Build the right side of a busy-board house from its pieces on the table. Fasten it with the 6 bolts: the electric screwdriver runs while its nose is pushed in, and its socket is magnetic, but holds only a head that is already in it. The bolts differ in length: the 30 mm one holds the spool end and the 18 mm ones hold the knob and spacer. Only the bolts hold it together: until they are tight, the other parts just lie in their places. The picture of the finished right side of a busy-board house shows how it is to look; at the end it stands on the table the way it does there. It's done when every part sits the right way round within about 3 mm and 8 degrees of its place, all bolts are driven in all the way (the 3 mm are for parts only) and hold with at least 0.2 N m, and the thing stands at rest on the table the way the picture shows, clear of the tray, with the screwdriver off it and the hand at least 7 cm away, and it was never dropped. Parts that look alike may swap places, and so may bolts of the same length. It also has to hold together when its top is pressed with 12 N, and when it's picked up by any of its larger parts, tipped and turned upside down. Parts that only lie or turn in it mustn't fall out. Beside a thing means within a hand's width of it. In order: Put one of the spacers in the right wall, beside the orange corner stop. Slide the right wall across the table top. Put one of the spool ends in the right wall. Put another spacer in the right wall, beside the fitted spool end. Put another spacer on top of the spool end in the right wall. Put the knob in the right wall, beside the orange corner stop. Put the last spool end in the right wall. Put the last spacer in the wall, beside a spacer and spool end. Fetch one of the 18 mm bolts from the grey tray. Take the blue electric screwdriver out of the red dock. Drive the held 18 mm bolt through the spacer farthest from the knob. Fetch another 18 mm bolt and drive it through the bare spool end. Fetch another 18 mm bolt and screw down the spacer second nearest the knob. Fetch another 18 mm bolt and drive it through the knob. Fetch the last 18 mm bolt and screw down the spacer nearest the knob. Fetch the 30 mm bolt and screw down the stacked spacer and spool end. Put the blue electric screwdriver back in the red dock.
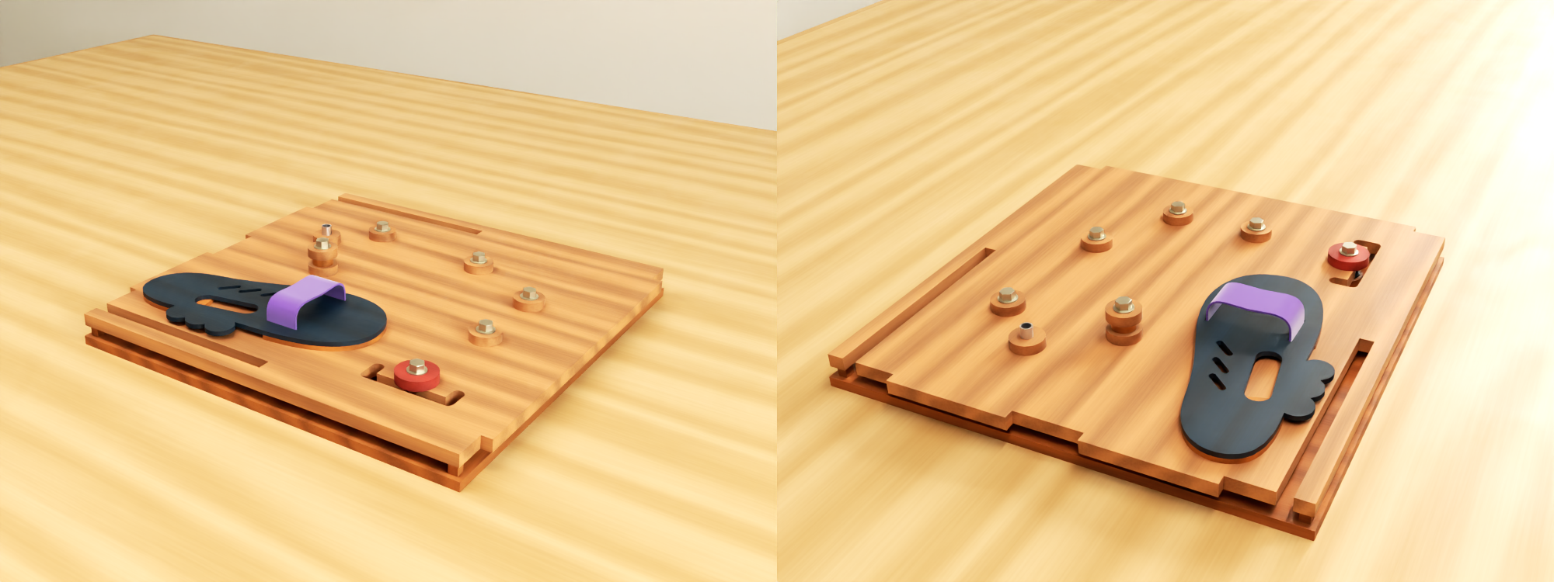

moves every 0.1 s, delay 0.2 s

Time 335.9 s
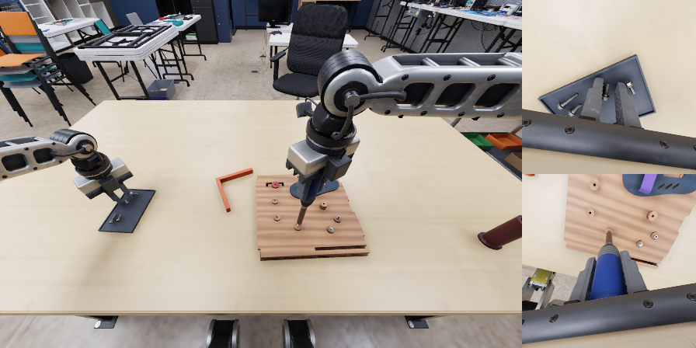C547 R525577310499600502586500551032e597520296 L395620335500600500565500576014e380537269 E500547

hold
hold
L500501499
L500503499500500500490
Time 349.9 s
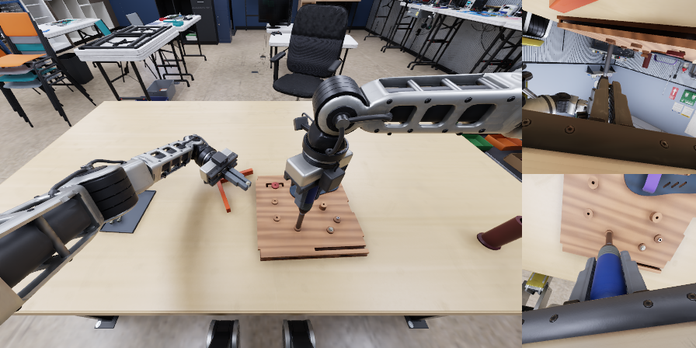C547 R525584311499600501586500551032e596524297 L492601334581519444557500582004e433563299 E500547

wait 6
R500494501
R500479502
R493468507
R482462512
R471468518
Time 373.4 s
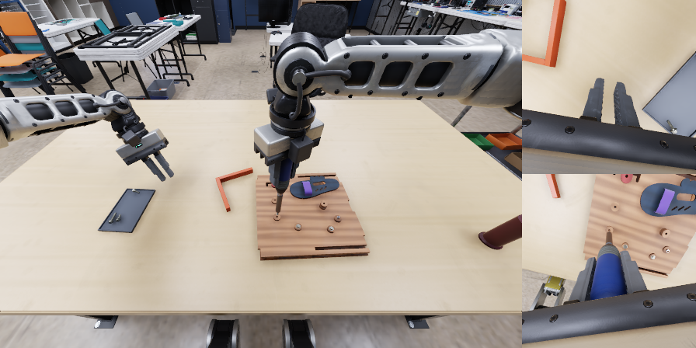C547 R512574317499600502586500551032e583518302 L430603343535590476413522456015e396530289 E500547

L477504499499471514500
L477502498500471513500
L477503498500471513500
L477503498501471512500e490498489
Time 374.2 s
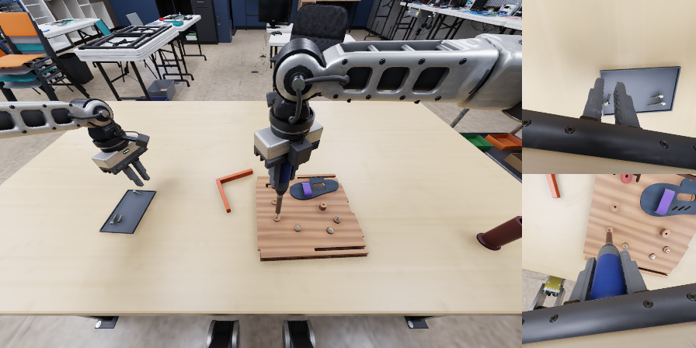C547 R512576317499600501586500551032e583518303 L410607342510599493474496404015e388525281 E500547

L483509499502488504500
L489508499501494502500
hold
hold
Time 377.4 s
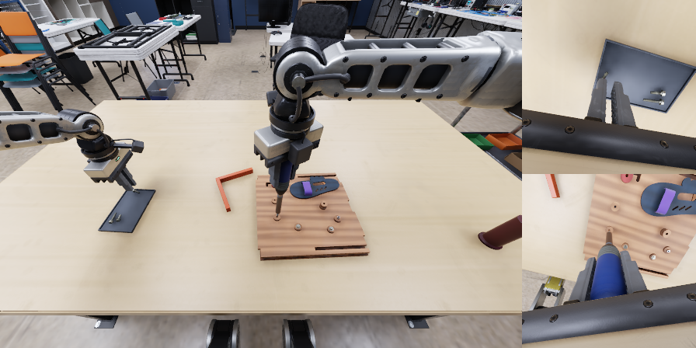C547 R512576317499600502586500551032e583518302 L400612341500600500497500400009e385526278 E500547

R500502500 L502505503500518500500
R500501500 L501506502500517500500
L500507502500514500500
L500510501500509500500
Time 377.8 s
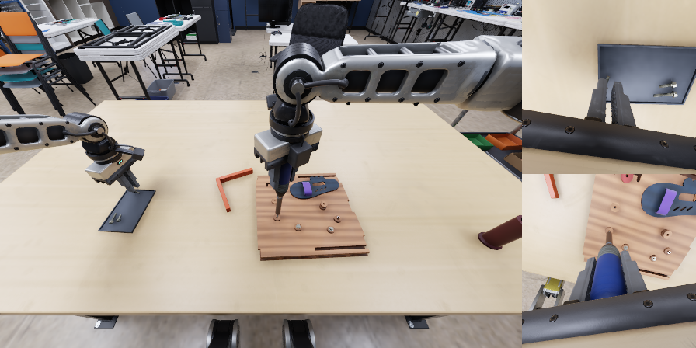C547 R512577317499600502586500551032e583518303 L401614342500600500472500404009e386527279 E500547

L500512500500504500500
L500510500
L500507500
hold
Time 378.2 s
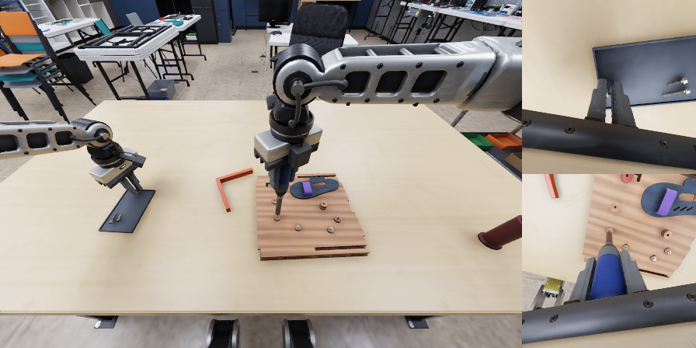C547 R512577317499600502586500551032e583519303 L401618342500600500461500408009e387529280 E500547

L500501500
L500500500500500500491
hold
hold
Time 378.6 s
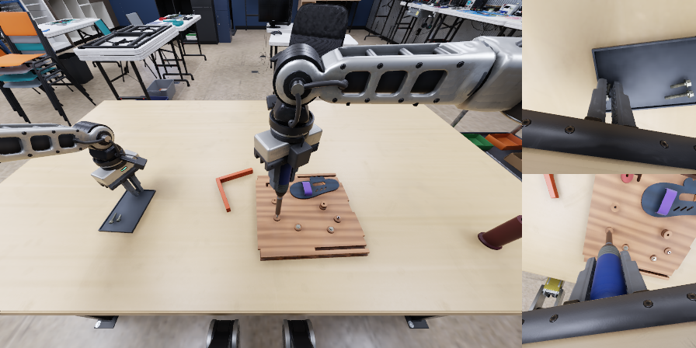C547 R512577317499600502586500551032e583519303 L401620343500600500461500408008e387530281 E500547

hold
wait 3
L499500497
L497500494500500500514
L497500494500500500505
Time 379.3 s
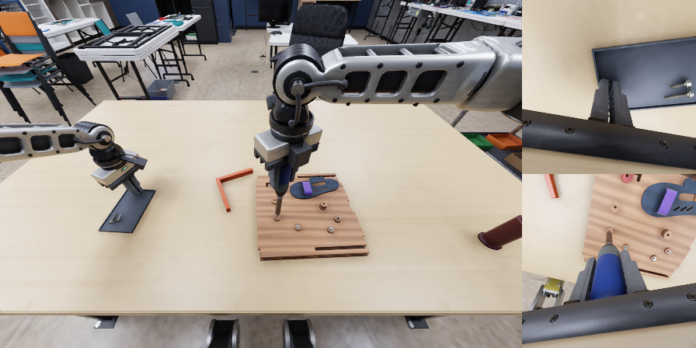C547 R512577317499600502586500551032e583519303 L401620342500600500461500408004e387530281 E500547

L498500497
hold
hold
L500501500
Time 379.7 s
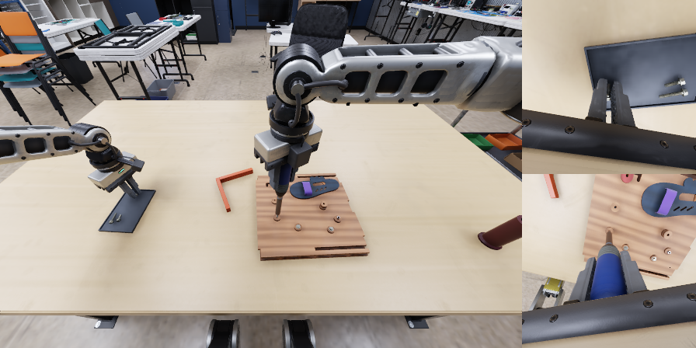C547 R512577317499600502586500551032e583519303 L400620340500600500461500408008e386530279 E500547

L500503500500500500492
L500503500
hold
hold
hold
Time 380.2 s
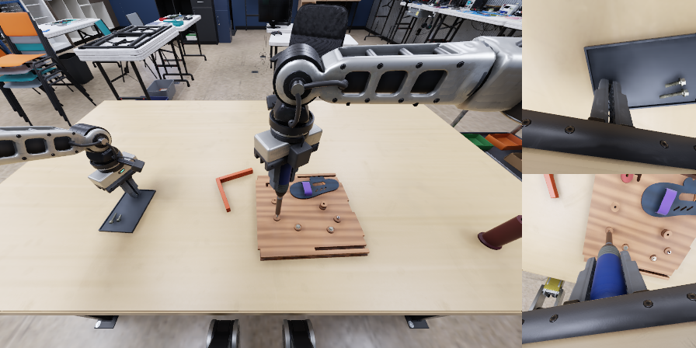C547 R512577317499600502586500551032e583519303 L400620341500600500461500408004e386530279 E500547

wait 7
L500502500500500500515
L500501500500500500505
L500499500
L499498499
L499499497
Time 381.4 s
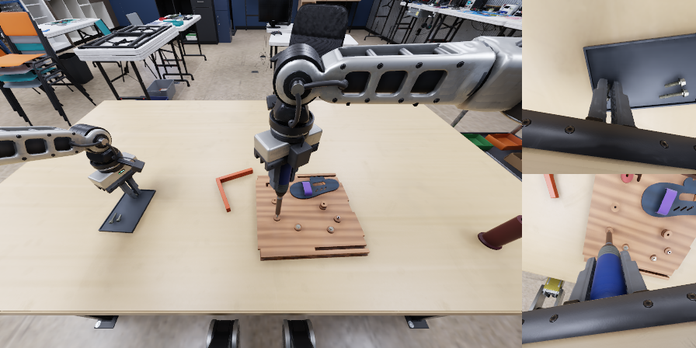C547 R512577317499600502586500551032e583519303 L400620340500600500461500408008e386530279 E500547

L500501498
L500503500
hold
hold
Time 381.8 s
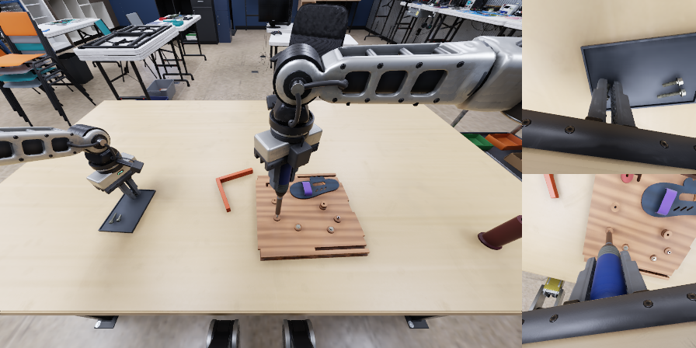C547 R512577317499600502586500551032e583519303 L400620340500600500461500408008e385530278 E500547

L500500500500500500492
hold
hold
hold
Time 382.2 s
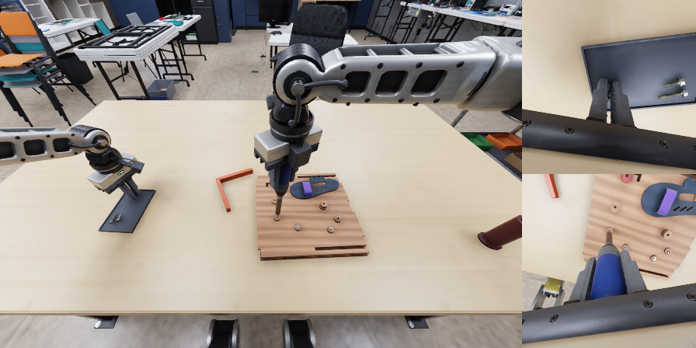C547 R512577317499600502586500551032e583519303 L400620340500600500461500408004e386530279 E500547

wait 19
R501500500
R501501501
R501502501
hold
R500501500
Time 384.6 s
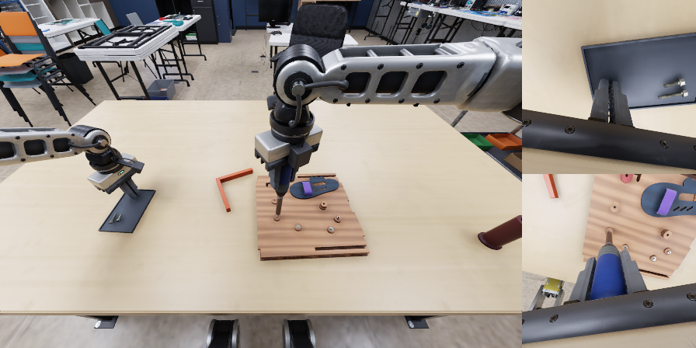C547 R512577318499600502586500551032e583519303 L400620340500600500461500408004e386530279 E500547

R499502500
R499502500
hold
hold
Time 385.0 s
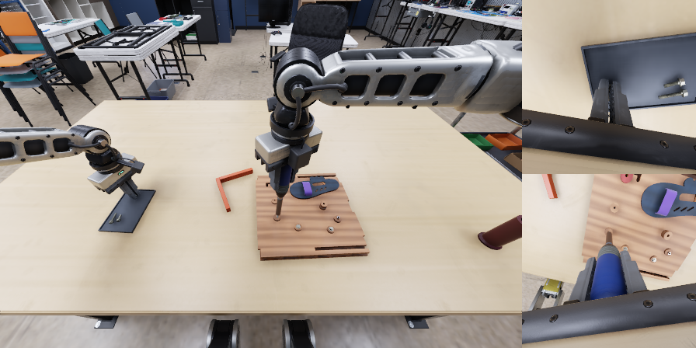C547 R512578318499600502586500551032e583519303 L400620340500600500461500408004e386530279 E500547

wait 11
R500500500
R499498499
hold
R499499500
R500500501
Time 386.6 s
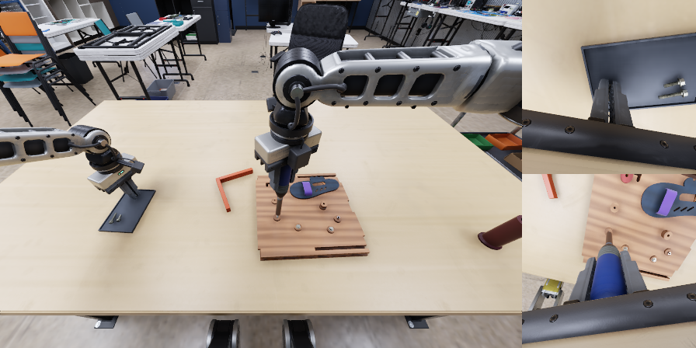C547 R512578318499600502586500551032e583519303 L400620340500600500461500408004e386530279 E500547

R500500501
R500500501
R500500500
hold
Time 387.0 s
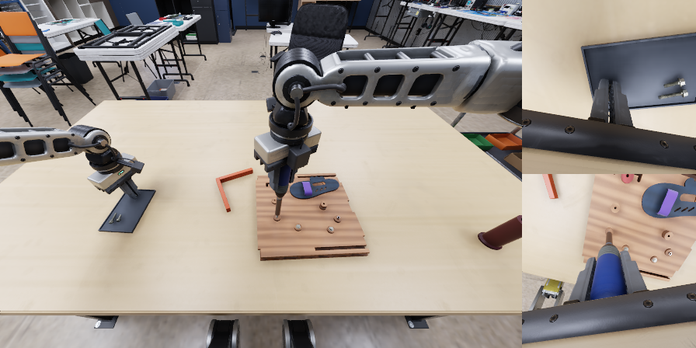C547 R511578318499600502586500551032e583519303 L400620340500600500461500408004e386530279 E500547

hold
R500500500
hold
hold
hold
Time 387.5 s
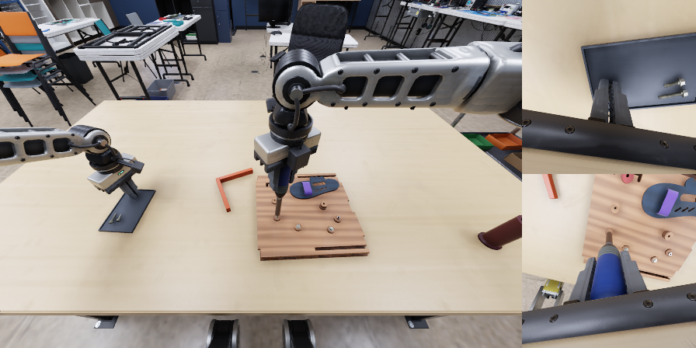C547 R511579318499600502586500551032e583520303 L400620340500600500461500408004e386530279 E500547

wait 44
R500500499
R500502499
R499505500
R499505500
R500504499
R500502499
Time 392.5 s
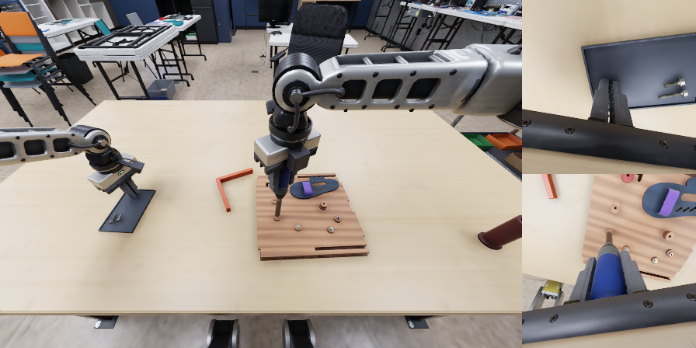C547 R511580318499600502586500551032e583520303 L400620340500600500461500408004e386530279 E500547

hold
hold
hold
hold
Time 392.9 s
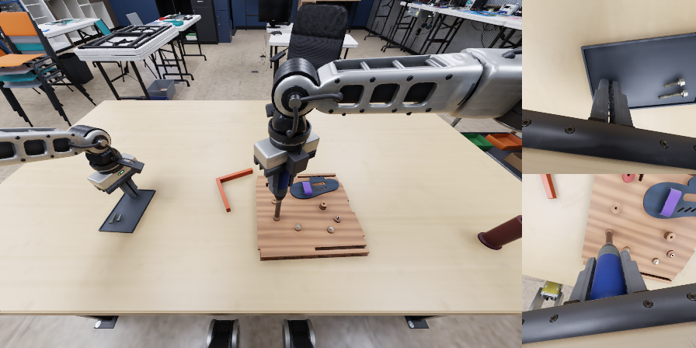C547 R511581318499600502586500551032e583521303 L400620340500600500461500408004e386530279 E500547

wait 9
R500502500 L502492499
R500504500 L504482499500501499500
R500505500 L510479498501506497500
R499506500 L519483496502512494500
L522487496503515492500
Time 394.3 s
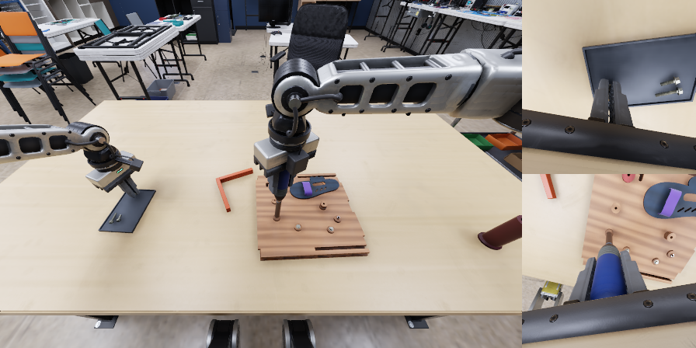C547 R511581318499600502586500551032e583521303 L400617340501600500461500408004e385529278 E500547

R500505500 L522491497503516491500
L521494497504517491500
R500505500 L520496497504517491500
R500505500 L519496497505516491500
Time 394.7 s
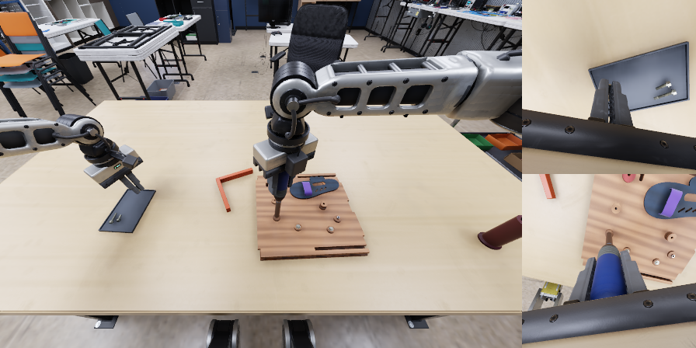C547 R511582318499600502586500551032e582521304 L409611338511599503444509418004e382527274 E500547

L519497497505516492500
L520497498506516492500
L521496498507516492500
L521497497507516492500
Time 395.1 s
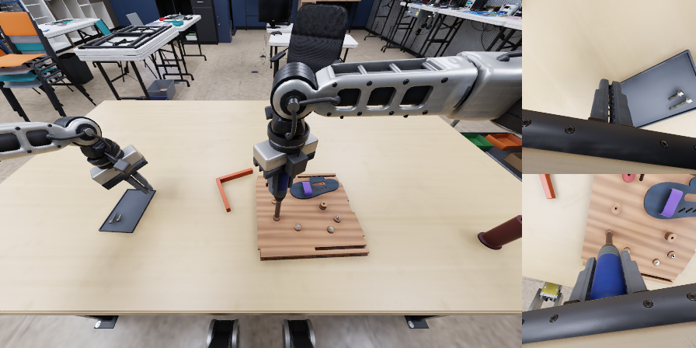C547 R511582318499600502586500551032e582521304 L417609337525597506427522435004e381529271 E500547

L521497497508515492500
R500505501 L521498497508515492500
L521497496508515493500
L520498497509515493500
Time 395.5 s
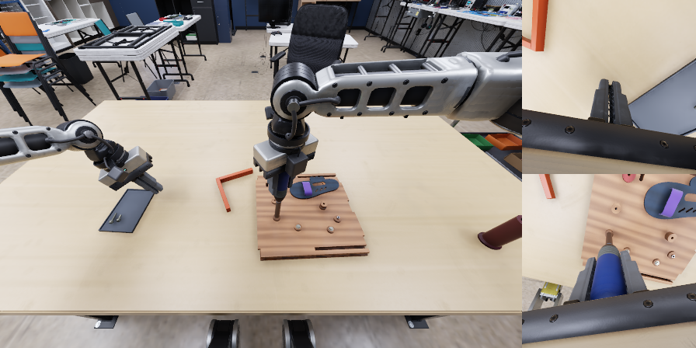C547 R511582318499600502586500551032e582521303 L426608336537592509418537457004e379530269 E500547

L519498498510514493500
L519498498510514493500
R501504500 L519498499511514493500
L520499499511514493500
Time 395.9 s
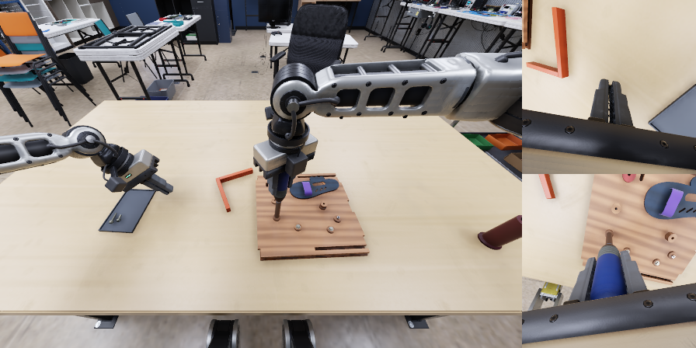C547 R511583318499600501586500551032e582522304 L435607334549587511415550481004e379533268 E500547

R501505500 L519498499511513493500
R500505501 L520498499512513493500
R500504501 L519498499513513493500e501504501
L520498499513512493500
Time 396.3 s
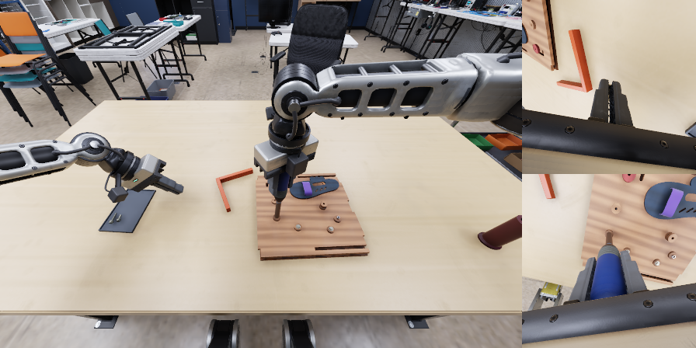C547 R511583318499600502586500551032e583522303 L443606334560579514420559507004e379535267 E500547

L520497499513512494500
R500505501 L520498498513512494500
L519499498514511494500
L519499498515510494500
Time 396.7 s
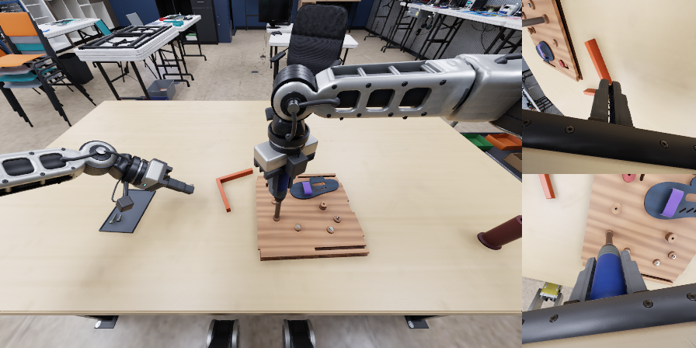C547 R511583318499600501586500551032e582522304 L452605333570570516429563533004e379538268 E500547

R500504500 L520499499515510494500
L521498500515510494500
L520497500515509494500
L520497499516509494500
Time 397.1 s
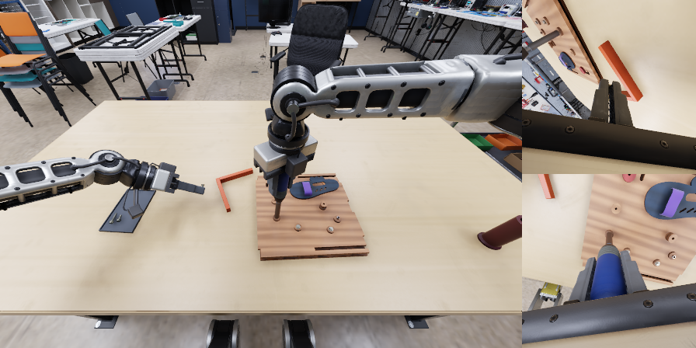C547 R511583318499600501586500551032e582522304 L460604332578560519442558557004e380543268 E500547

R500504501 L521497499516509494500
L520498500516508494500
L519499500517507494500
R500504500 L518499500517506494500
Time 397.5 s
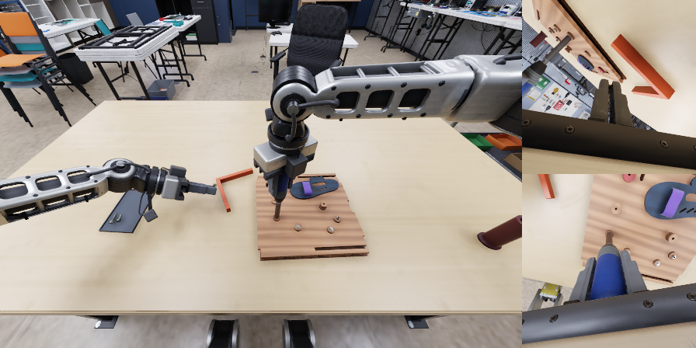C547 R511584318499600501586500551032e582522304 L469603332585548520455547576004e382549268 E500547

L519498501517506495500
L519498501517506495500
R500505500 L519498501517506495500
L519498501517505495500
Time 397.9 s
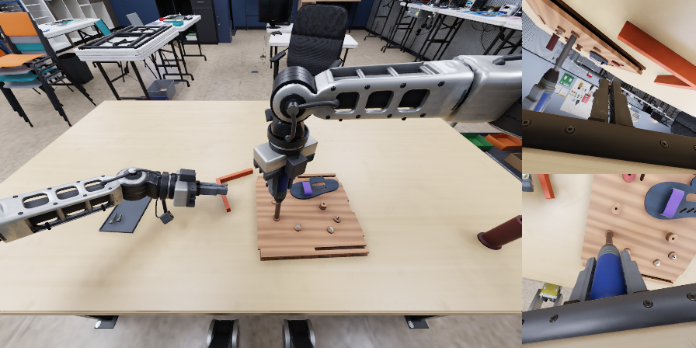C547 R511584318499600502586500551032e582522304 L477602332591536522467530590004e385558268 E500547

L521497502517504495500
L522498503513502496500
L521499503508501497500
L514500503504501498500
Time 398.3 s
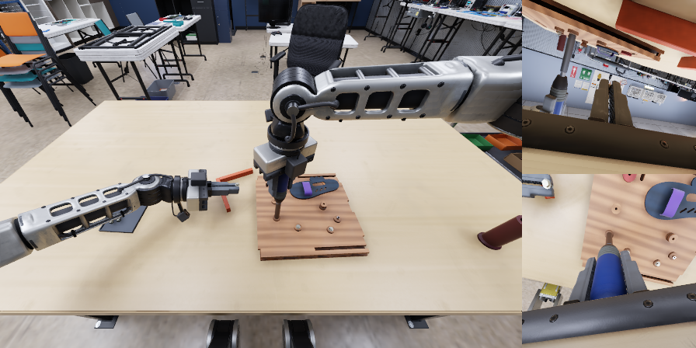C547 R511584318499600502586500551032e582522304 L486601333595523522475508597004e390567267 E500547

hold
L501500500
L500500500
hold
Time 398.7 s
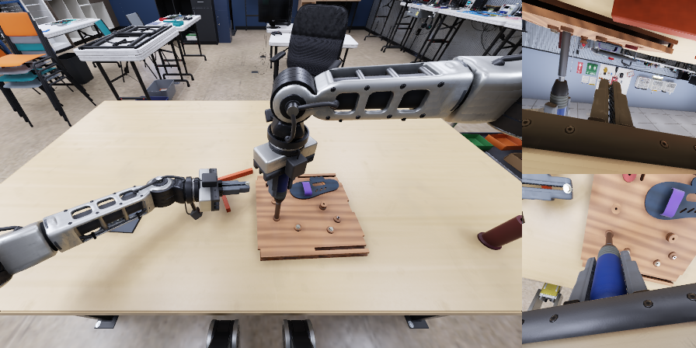C547 R511584318499600502586500551032e582522304 L492601334596518523477501597004e394571269 E500547

hold
hold
hold
hold
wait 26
